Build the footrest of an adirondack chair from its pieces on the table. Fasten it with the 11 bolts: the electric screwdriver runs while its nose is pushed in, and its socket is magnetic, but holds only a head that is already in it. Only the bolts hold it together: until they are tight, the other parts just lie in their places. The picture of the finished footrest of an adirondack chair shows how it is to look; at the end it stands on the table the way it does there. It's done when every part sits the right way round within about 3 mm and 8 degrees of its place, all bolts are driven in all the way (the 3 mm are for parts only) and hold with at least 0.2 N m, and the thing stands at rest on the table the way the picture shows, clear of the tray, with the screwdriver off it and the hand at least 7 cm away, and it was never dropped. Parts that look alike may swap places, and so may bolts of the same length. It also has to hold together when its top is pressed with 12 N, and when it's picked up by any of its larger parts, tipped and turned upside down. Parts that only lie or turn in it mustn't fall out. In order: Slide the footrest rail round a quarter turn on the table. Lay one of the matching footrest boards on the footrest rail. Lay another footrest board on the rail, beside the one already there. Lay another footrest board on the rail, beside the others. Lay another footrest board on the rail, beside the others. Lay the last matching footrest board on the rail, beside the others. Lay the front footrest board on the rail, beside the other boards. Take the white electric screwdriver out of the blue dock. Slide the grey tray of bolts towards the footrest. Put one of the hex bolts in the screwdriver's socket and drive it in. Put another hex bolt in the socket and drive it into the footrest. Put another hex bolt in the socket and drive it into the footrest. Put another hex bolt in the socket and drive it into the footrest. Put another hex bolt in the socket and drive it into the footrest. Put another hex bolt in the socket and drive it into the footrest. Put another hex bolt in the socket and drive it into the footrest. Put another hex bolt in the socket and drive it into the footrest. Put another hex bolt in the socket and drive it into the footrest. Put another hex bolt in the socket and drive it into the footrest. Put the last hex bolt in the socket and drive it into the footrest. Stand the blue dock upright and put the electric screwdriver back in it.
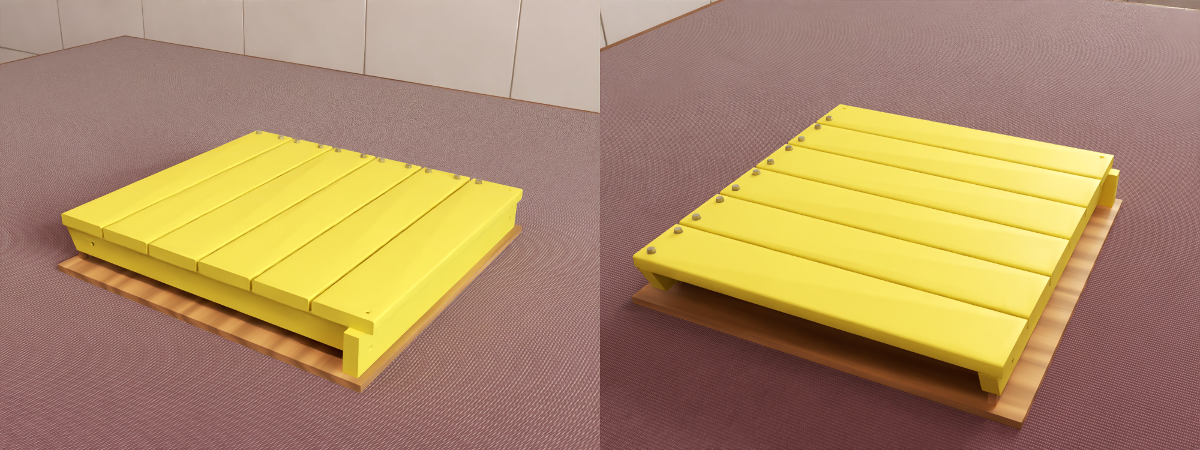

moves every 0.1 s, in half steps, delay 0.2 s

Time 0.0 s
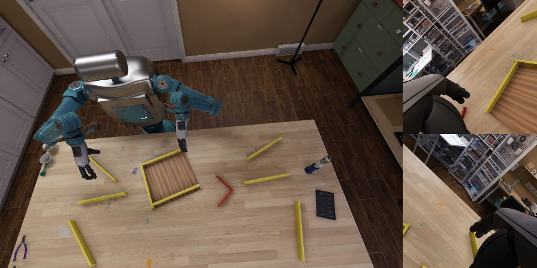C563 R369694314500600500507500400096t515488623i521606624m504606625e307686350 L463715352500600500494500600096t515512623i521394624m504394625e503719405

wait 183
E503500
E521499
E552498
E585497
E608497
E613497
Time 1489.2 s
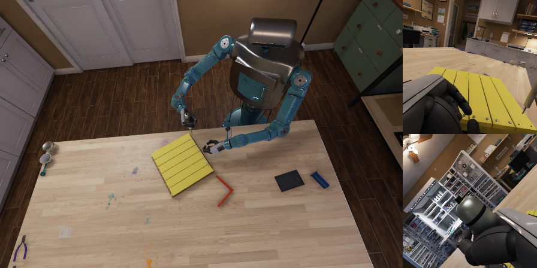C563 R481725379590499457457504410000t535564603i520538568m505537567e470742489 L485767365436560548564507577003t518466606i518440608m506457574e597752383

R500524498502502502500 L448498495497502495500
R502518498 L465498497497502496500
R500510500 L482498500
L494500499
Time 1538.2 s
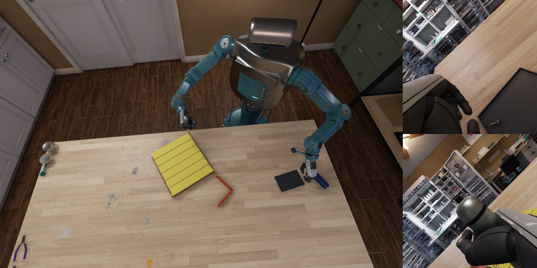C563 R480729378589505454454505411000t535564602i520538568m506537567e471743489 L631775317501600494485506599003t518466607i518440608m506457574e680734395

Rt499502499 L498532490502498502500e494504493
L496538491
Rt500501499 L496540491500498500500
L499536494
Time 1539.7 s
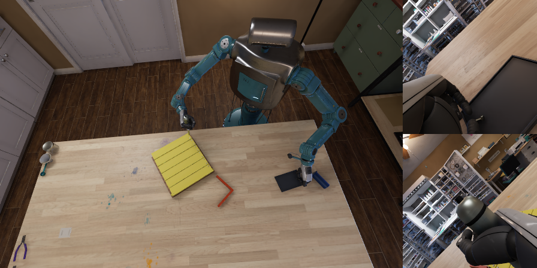C563 R480729378589505454454505411000t534565602i520538568m506537567e471743489 L630788315501600495484505599003t518466607i518440608m506457574e677738394

hold
Rt500501500 L500504502
L500508502
L500510502
L500510500
L500510500
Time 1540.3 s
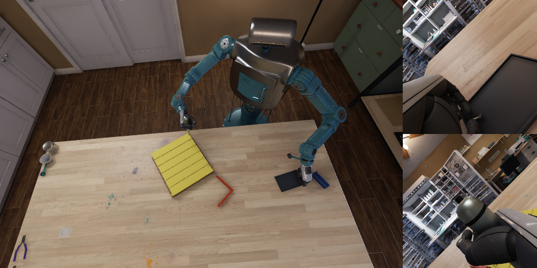C563 R480729378589505454454505411000t535564603i520538568m506537567e471743489 L630790315501600495484505599003t518466607i518440608m506457574e677738395

Rt500502498 L500510500
L500512502
L500516502
Rt499502499 L500500500t500501501
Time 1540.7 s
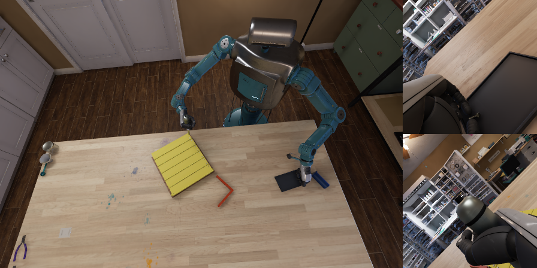C563 R480729379589505454454505411000t535564602i520538568m506537567e471743489 L630791315501600494484506599002t518466606i518440608m506457574e676739395

Rm499509490
Rt499503499
hold
Rt499503498m500509490
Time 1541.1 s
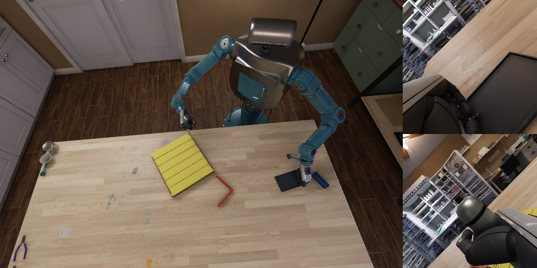C563 R480729378589505454454505411000t535565602i520538568m505537567e471743489 L630791315501600495484505599003t517466606i518440608m506457574e676739395

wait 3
Rm501509490
Rt498503498
Ri501507489 L500502502500498500500t501500500i500501499
L500504502t500497499i500503498m500500498
Rt500502499 L500506502t501496498i501505498m500500497
Rt500501500 L502506500t500496499m500500497
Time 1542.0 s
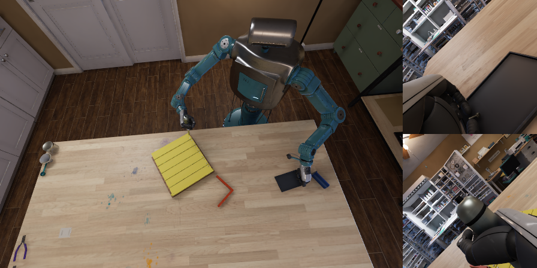C563 R480729379589505454454505411000t534565602i520538568m506537567e471743489 L630791315501600495483505598001t518465605i518441607m506457574e676739395

L500500500m500500497
Li500502500m500500497
Lt500499500m500500497
Lt500498500m500500497
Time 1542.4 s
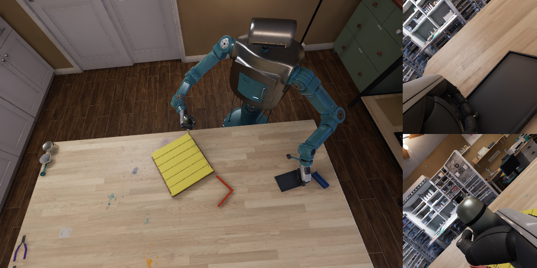C563 R480729378589505454454505411000t535564603i520538568m506537567e471743489 L630791315501600495483505598000t518461604i519445606m506457569e676739395

Rt499502498 Lm500500497
Lt500498500i500502500m500500497
Rm500509490 Lt500503502i500498502m500499498
Ri502507490 Lm500499502
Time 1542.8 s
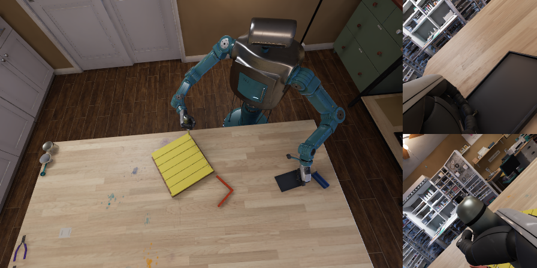C563 R480729378589505454454505411000t535564602i520538568m506537567e471743489 L630791315501600495483505598000t518460605i519446606m506457566e676739395

Rt499503498 Lt500504501i500496501m500500505
Rt499502499
Rt500501500 L500504502500502500500i499499500m500500504
L500506502t500500501m500500504
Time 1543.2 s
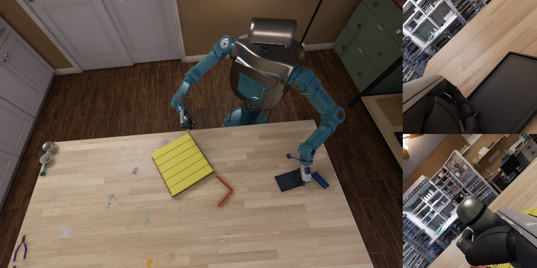C563 R480729378589505454454505411000t535564602i520538568m506537567e471743489 L630791315501600495483505598000t518463606i519442607m506456570e676739395

L501506504t500499500m500500504
L501508506t500497499i500502499m500500501
Ri501507490 L499508506t500496499i501504499m500500497
Lt500497499
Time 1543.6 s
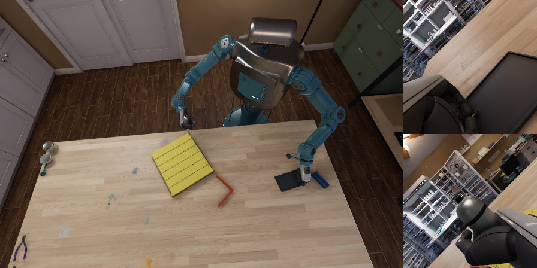C563 R480729379589505454454505411000t535564603i520538568m506537567e471743489 L629791316501600494484506599000t518461605i519443607m506456573e677739396

Lm500500497
L500508502m500500497
Lt500499500m500500497
Ri500507490 Lm500500497
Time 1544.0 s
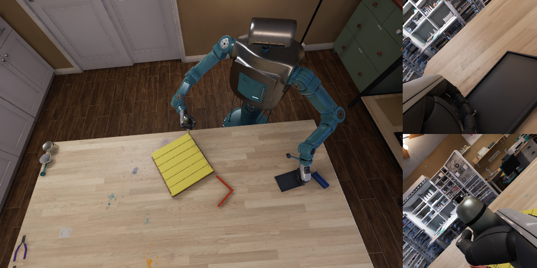C563 R480729379589505454454505411000t535564603i520538568m506537567e471743489 L629791316501600494484506599000t518459604i519445606m507456569e677740396

Lt500498500i500502500m500500497
Lm500500497
Lm500499498
Rt499502499 Li500503499m500499498
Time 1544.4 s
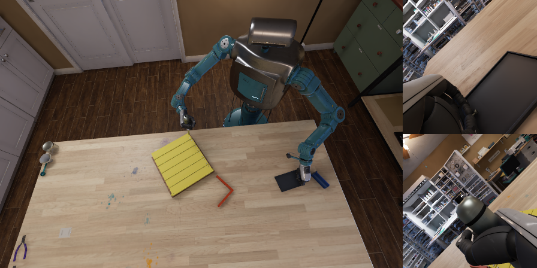C563 R480729379589505454454505411000t535564603i520538568m505537567e471743489 L629791316501600494484506599000t518459605i519445606m507456564e677740396

hold
Rt499503498i501507490
hold
hold
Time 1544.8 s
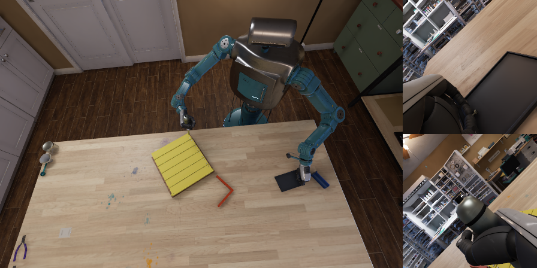C563 R480729379589505454454505411000t535565602i520538568m505537567e471743489 L629791316501600494484506599000t518459605i519445606m507455563e677740396

Rt499503498
hold
Ri502507490
hold
Le453576540
Rt499501499
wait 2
Rt500501500
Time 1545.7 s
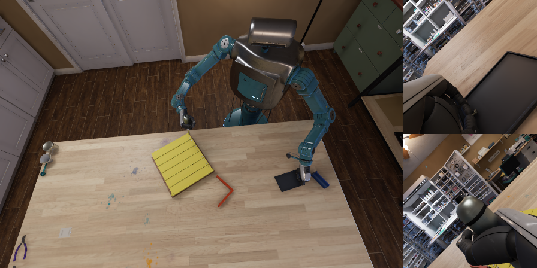C563 R480729379589505454454505411000t535564602i520538568m506537567e471743489 L629791316501600494484506599000t518459605i519445606m507455563e671749401

hold
hold
Ri501507490
Rm499509490
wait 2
R506498501500498500500t499502499 L502506502
R513496503498496498500t499502498 L502502502
R522496506495490497500t499503498i500508490m500509490 L502494502500500500500
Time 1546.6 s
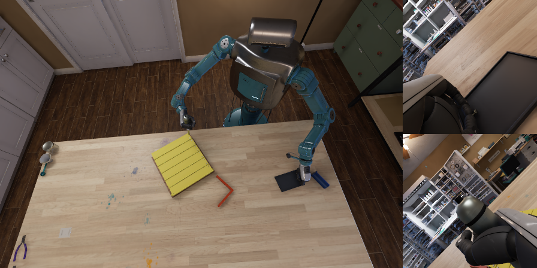C563 R480729379589504455455505411000t535564603i520538568m505537567e471743489 L629791316501600494484506599000t518459605i519445606m507455563e671749401

R530494508493486495500 L502482502t501497499
R541494512489482494500m501509490 L500468502500500502500
R548492516486480491500 L497458505503502504500
R554488515485478489500t499503498 L486454513509506506500t500497499
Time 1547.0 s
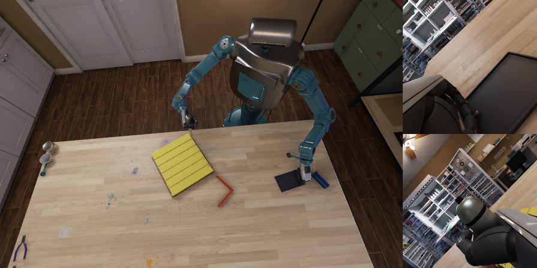C563 R485728380592499461461503408000t535565602i519538568m505537567e474746488 L630788316500600494484506599000t518459605i519446607m507455563e672748401

R556488515485476489500i502507490 L476454521515510513500i501503499
R557488517486474491500 L462460532523516522500
R555492517486474491500 L449470541528520529500
R553490518485476489500t499502499 L439480550536524533500i500504498
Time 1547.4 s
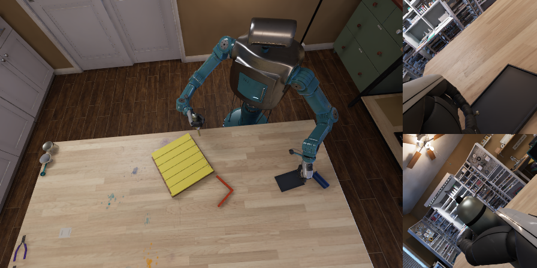C563 R498725385597487480479494402000t535565602i520538568m506537567e479751485 L624778321491599505491494599000t518459605i519446607m507455563e673745398

R553490518485476489500t500501500 L432488555540526537500
R557490517486476491500 L426490558543528540500t500496498
R559490516486474491500 L422490559544528542500
R561490516485474489500t499501499 L423488561544530542500
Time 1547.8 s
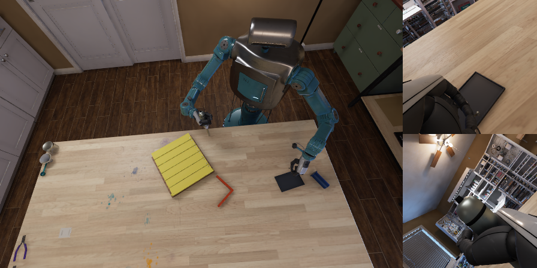C563 R508723389598478496493486401000t535564602i520538568m506537567e486754481 L612775332473591530510472595000t518459606i519446607m507455563e670746395

R558488514485476489500 L423488561543530540500
R559488516483476489500 L420490560543528540500
R557488517483476489500e530506475 L418492558543528540500
R559490516485476489500 L417496560541528540500
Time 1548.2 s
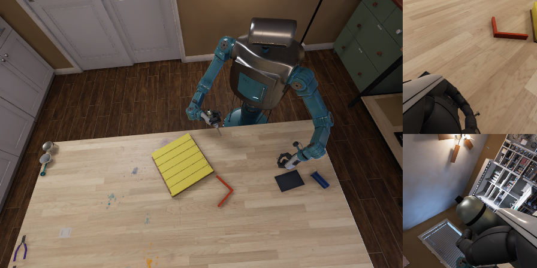C563 R520721393594471516509475403000t535564602i520538568m506537567e493757475 L595771346459567562540452578000t518459606i519446607m507455563e663750392

R558490514486476491500 L417496564541528540500
R556492515486478491500 L419496564543528540500
R550494512486480493500 L419496562543528540500
R543500509489484494500 L420496560541526538500
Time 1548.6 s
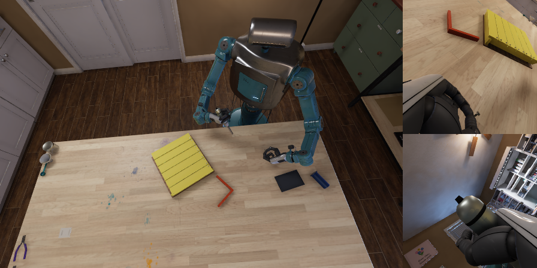C563 R532719397587466535523464410000t535564602i520538568m506537567e500758470 L578769360460532586569448551000t518459606i519446607m507455563e649757391

R536506505491488496500 L424496559538526537500
R529512500495492497500 L435496552533522532500
R520516498i500507489 L448496544526518525500
R515516495e501496496 L466496532518512517500
